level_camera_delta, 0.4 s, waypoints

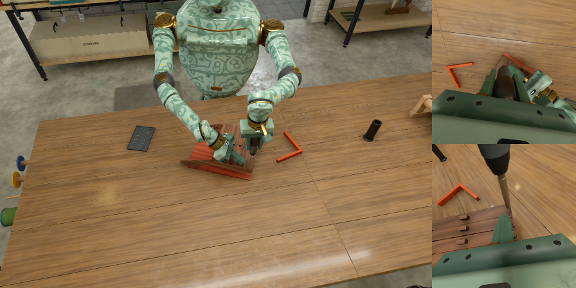R 105 976 729, 74 64 -19, -24 -1 -97, 0. L 141 852 706, 0 100 0, -100 0 -7, 34. Base. Camera 1068, 0 77 64, 100 0 0

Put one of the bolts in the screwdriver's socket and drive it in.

R500500499500499499501 L500509499501500501466 B500500500
